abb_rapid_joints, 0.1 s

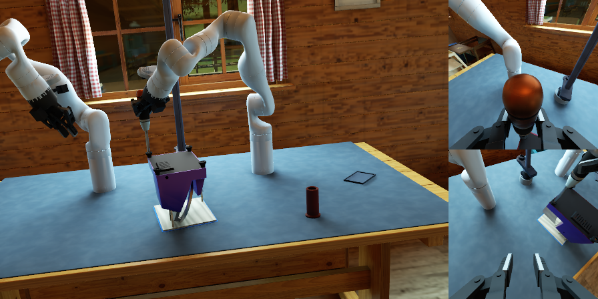R joints -48 37 -63 77 8 100 135, 420 -342 331, -34 35 -88, 54 84 12, 33. L joints 23 42 -19 63 -39 98 -67, 329 -106 354, -72 -41 -56, -50 87 -1, 35. Camera 1786 22 599, -96 8 -27, 11 99 -8
T_ROB_R: MoveAbsJ [-48.4,37.3,-63.5,77.0,8.2,100.4,135.1], vmax, fine, tool0;
T_ROB_R: g_MoveTo 33.3;
T_ROB_L: MoveAbsJ [22.8,42.1,-19.5,63.4,-38.7,97.6,-67.3], vmax, fine, tool0;
T_ROB_L: g_MoveTo 34.5;

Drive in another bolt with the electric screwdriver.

T_ROB_L: MoveAbsJ [22.7,42.6,-19.5,63.8,-38.8,97.3,-66.9], vmax, fine, tool0;
T_ROB_L: g_MoveTo 1.4;
